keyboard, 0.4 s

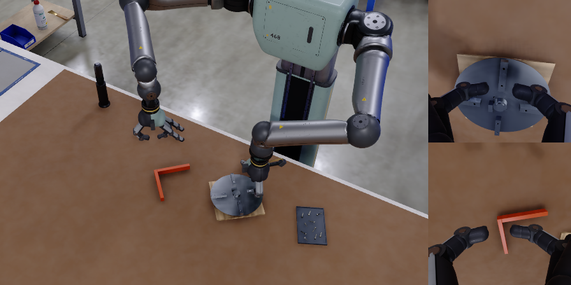R -183 1345 1275, 0 100 0, 99 0 16, 26, tips 0 -23 129, 23 103 129, 0 21 130, -23 97 134. L 173 1422 1128, -2 100 9, 17 9 -98, 29, tips 0 25 129, 23 -102 130, 0 -21 130, -23 -101 131. Base. Camera 1477, 2 73 68, 100 -2 0

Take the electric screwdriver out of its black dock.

L> a1 r24 x2 ring 0 -1 -1
